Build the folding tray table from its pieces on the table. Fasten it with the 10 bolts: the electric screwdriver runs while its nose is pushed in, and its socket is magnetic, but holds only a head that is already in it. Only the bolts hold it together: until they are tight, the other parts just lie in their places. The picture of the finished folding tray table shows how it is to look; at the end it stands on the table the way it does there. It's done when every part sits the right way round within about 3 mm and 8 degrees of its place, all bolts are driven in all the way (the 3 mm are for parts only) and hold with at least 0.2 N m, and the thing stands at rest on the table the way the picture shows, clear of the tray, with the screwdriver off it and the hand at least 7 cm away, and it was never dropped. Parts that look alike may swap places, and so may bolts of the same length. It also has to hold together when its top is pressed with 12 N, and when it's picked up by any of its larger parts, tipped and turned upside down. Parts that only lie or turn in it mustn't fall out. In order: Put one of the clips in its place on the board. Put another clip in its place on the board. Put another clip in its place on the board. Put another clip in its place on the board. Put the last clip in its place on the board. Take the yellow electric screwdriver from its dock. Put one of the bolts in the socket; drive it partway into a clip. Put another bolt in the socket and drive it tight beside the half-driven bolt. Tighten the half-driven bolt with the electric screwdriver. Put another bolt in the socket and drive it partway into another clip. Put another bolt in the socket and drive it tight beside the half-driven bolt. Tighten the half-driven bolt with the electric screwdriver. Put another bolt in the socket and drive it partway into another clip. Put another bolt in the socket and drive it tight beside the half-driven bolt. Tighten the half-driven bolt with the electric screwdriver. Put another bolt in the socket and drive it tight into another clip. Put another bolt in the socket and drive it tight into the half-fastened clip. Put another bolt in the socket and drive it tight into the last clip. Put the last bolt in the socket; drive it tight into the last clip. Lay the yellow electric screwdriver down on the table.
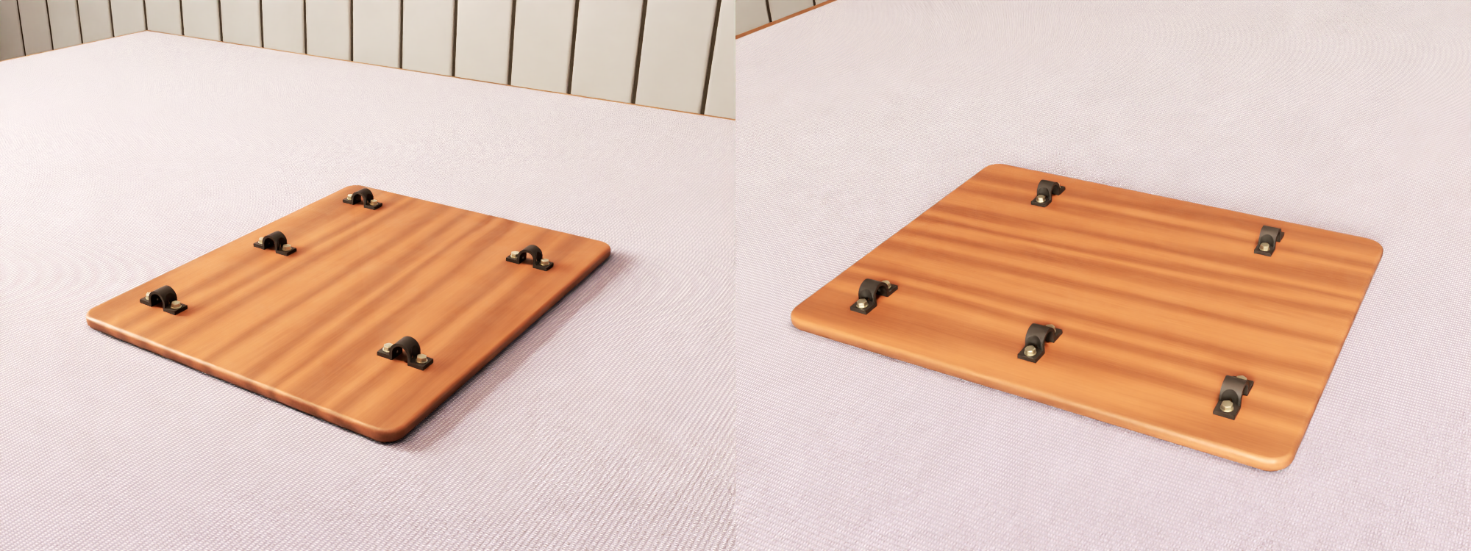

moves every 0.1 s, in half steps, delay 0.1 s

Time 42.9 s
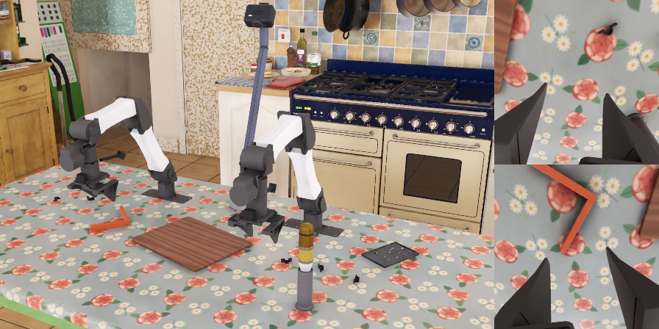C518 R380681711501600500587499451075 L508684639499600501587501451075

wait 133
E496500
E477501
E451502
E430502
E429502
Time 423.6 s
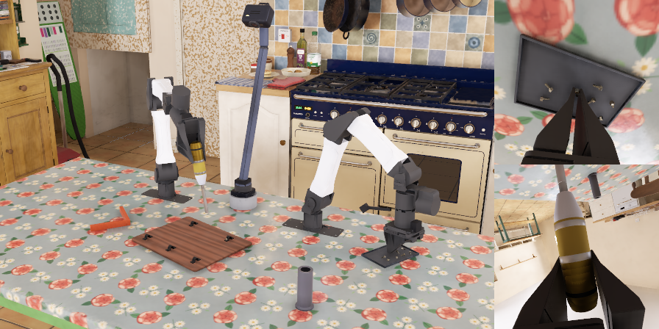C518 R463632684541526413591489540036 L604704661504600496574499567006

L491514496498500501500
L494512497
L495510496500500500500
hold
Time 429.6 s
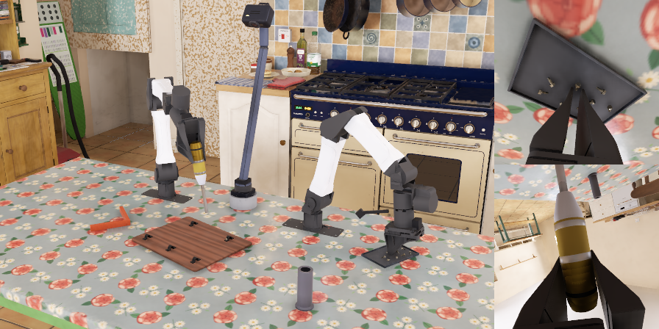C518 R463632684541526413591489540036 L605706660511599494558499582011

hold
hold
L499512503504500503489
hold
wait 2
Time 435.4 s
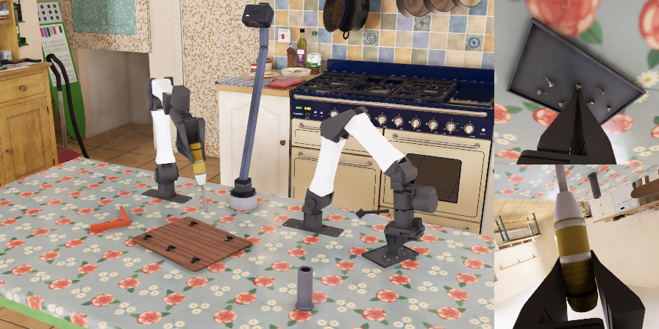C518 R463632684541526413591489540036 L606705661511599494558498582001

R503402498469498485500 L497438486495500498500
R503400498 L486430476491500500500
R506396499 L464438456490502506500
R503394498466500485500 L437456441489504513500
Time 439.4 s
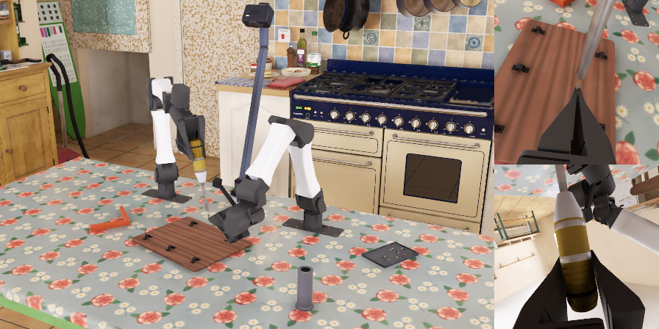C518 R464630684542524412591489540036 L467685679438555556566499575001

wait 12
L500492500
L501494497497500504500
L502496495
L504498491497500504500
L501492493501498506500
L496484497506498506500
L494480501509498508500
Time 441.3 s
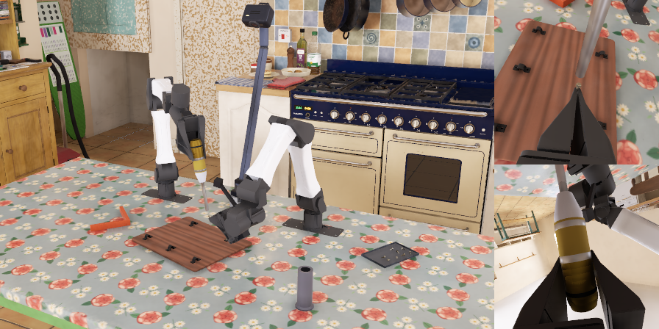C518 R464630684542524412591489540036 L467685679437554555566501575001

L496480500508498509500
L495482498507498508500
L496486500506498506500
L496486497506498506500
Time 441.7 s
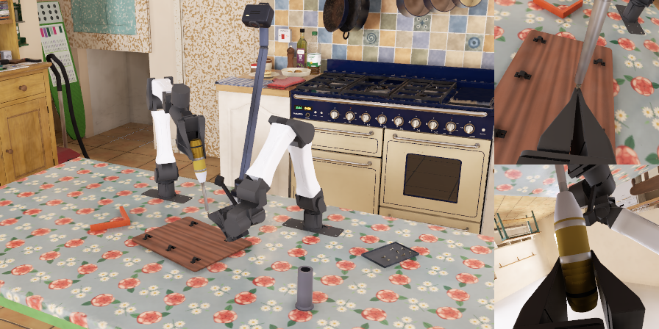C518 R464630684542524412591489540036 L467682679434549557566501575001

L497486499506498506500
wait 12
L499492498
L499500498500500500500
L499506498496500497500
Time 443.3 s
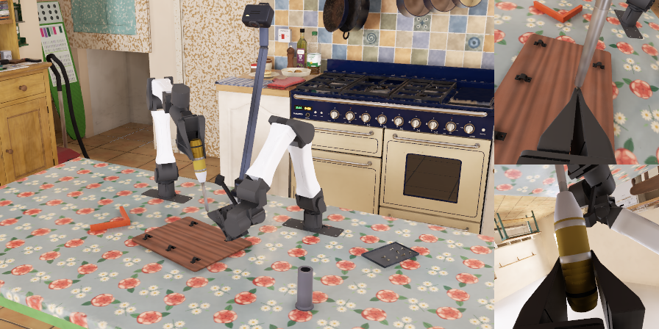C518 R464630684542524412591489540036 L466682680434548558566500575001

L500508496497498495500
L502504495502496495500
L500502496
hold
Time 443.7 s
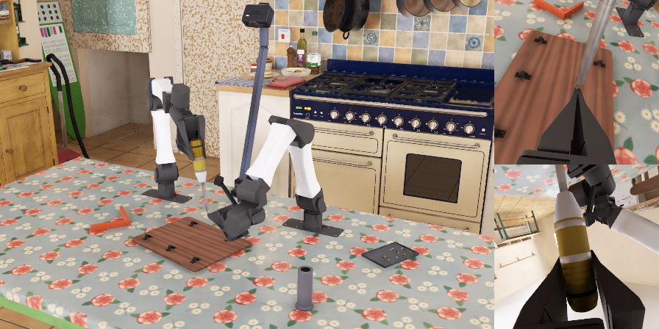C518 R464630684542524412591489540036 L466682679434549557565499576001

L501498497500500500500
L502496499501500502500
L500492500502500503500
L497490499503500505500
L497490499503500505500
L497490499503500505500
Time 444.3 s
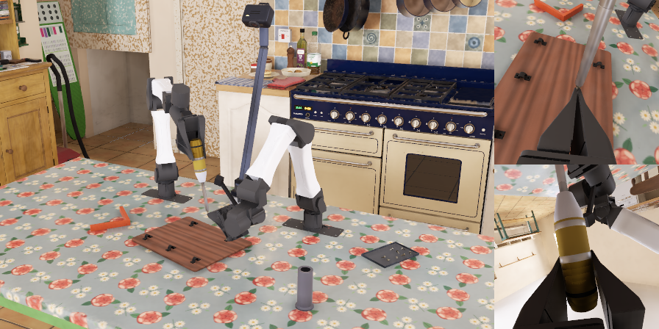C518 R464630684542524412591489540036 L466682679434548558565498576001

L497492499
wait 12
R503428498478500489500 L496482500504500507500
R504478495493498495500 L492464502506500515500
R505522497508498502500 L490444499509500525500
R506564503520498507500 L487422501513500532500
R501586506529498511500 L485408502514500538500
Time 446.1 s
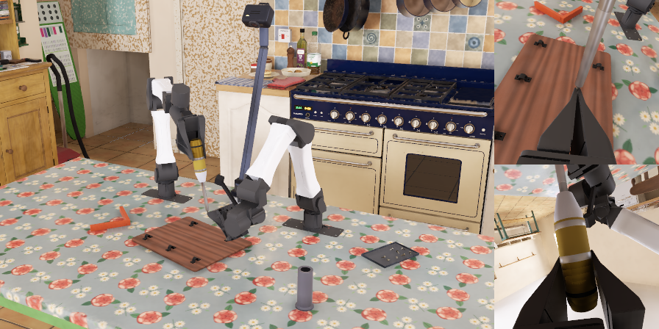C518 R464631685542525413591489540036 L466681680433546558565499576001

R499596510532498512500 L486404499515500540500
R499578507525498511500 L487416501514500533500
R503540501513500507500 L488440500511498524500
R502500495498500501500 L492462498506498515500
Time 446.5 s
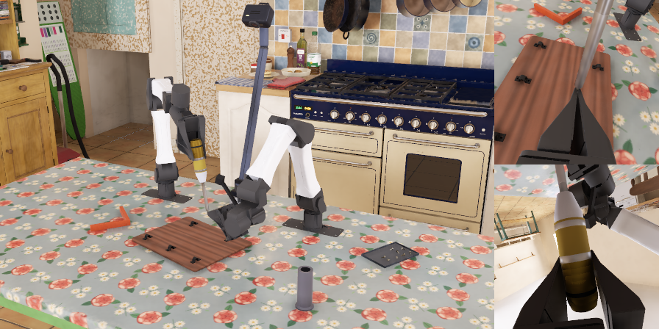C518 R464631685542525413591488541036 L466680680433546559566499575001

R502460492486500496500 L496482497502500508500
R504442491480500493500 L497492499502500503500
R505440493 L497492499
L497492499502500503500
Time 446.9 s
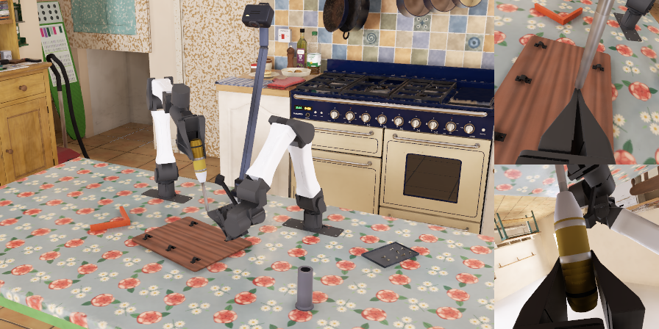C518 R464630684542524412591489540036 L466681679433546558565499576000

hold
hold
hold
hold
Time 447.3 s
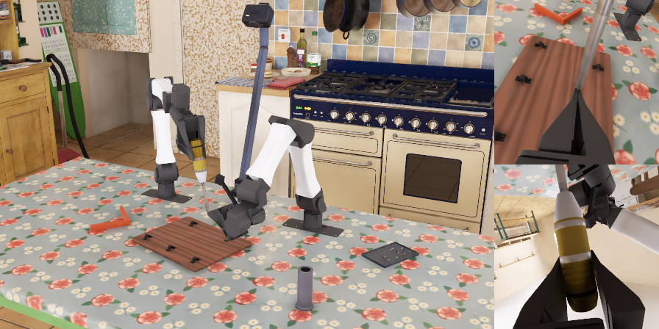C518 R464630684542524413591489540036 L466681679433546558565500576000

hold
hold
hold
hold
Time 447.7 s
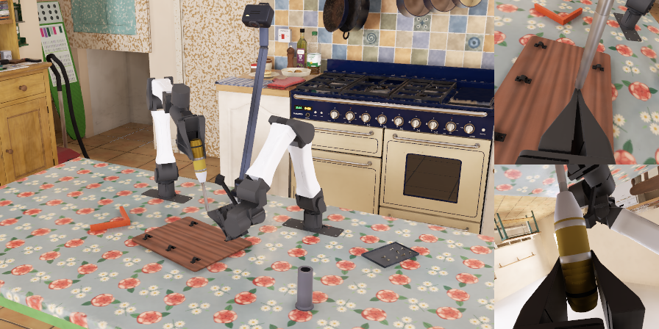C518 R464630684542524413591489540036 L466681679433546558565500576000

hold
hold
hold
hold
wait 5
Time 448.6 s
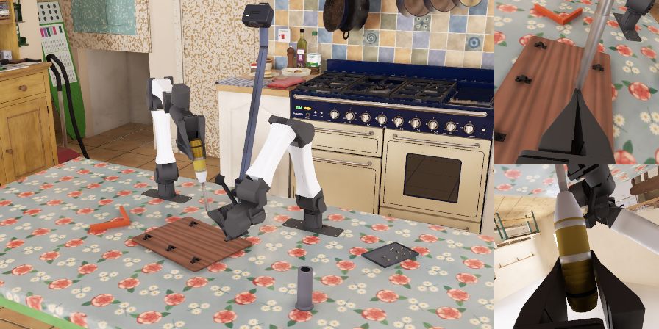C518 R464630684542524413591489540036 L466681679433546558565500576000

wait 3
L497494499501500502514
L497494499501500502510
hold
hold
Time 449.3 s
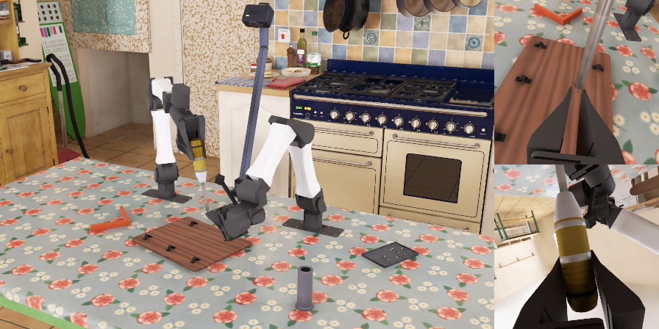C518 R464630684542525413591489540036 L466681680433546558565499576010

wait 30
R504438491479500491500 L500496496
R502434492 L505506488
R505430493477500492500 L512514484499500503500
R508424493476500490500 L523520480495504503500
R504418491 L531516485484510509504
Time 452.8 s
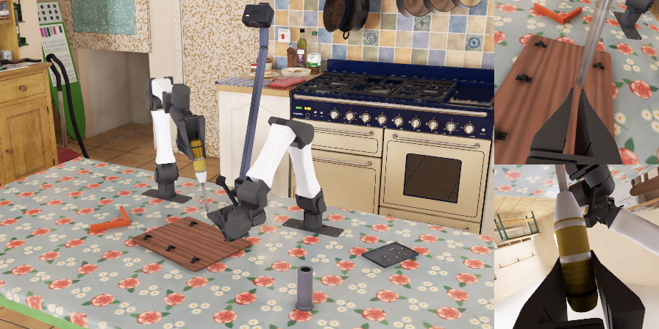C518 R464630685542525413591489540036 L467682678433546558566501575010

L534504499467522519500
R502416492 L532496516454530528506
R502416492 L531500531449538531500
R505416493 L532502537446542535504
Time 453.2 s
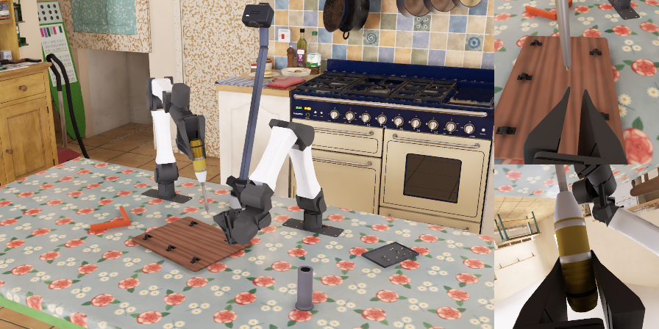C518 R464630684541525413591489540036 L473684679435549558573522564018

L535506538446544535500
L536510535448546534503
R507420492 L536512528448546534500
R513422490474498491500 L538514522448546534504
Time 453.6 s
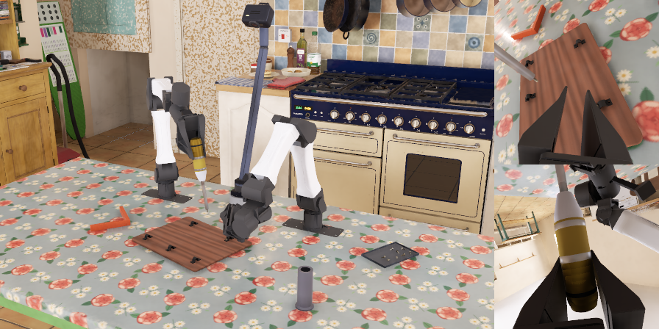C518 R464629685541525413591489540036 L479685684438554557576559527025

R525428488475496493500 L538516518448546534500
R545440486476494495500 L538516515450548533504
R566454486477490497500 L536514512451550535500
R580464487480488497500 L532510507451550535504
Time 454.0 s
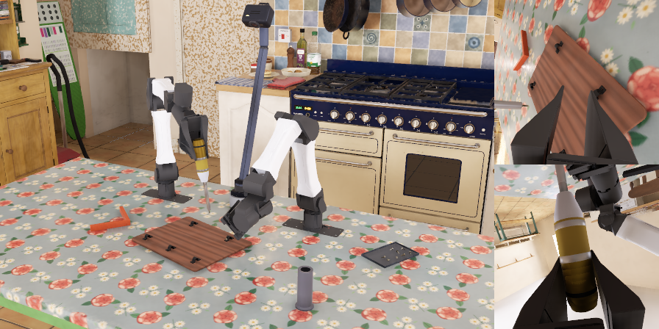C518 R469632684543527414590491542036 L486689687442560556557578475033

R584468490480486497500 L527502499450550533500
R583474492482486496500 L525496495450550533504
R578482492482488496500 L522494490450552533500
R566486490484492495500 L520494486451552535504
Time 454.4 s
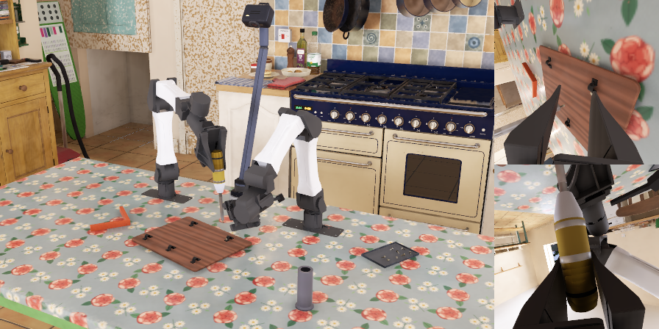C518 R481641685548534419587494550036 L490690686445564554527575440041

R546484488 L517496486451554535500
R527480487481498490500 L515500487452554534503
R517472486 L515506489455554530500
R513462481 L513512490458554531505
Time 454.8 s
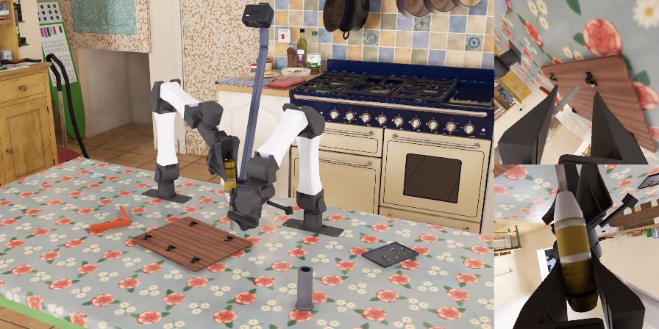C518 R489649687551537422584496553036 L494691683448568552486553416048

R502458476 L508512493457558534500
L506514499458558531503
R495446466 L503520498460556527500
L504530495469546522500
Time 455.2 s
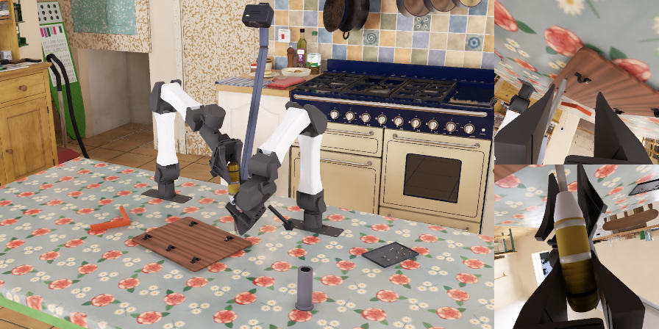C518 R491651688553538424583495556036 L494694679451573548447519418055

L503540496480532514500
L503546498490518506500
L503542498
L503532501
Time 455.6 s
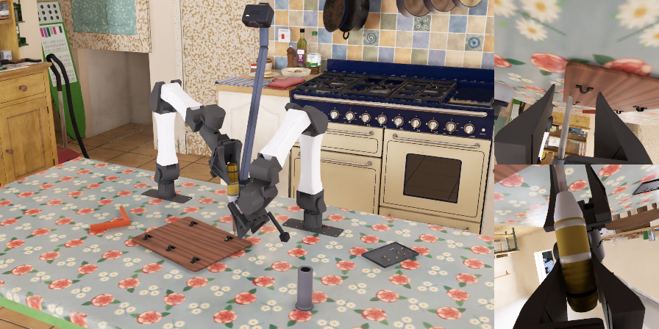C518 R490651688552538423584496555036 L495700679454574548428501430055

L503520501
hold
hold
hold
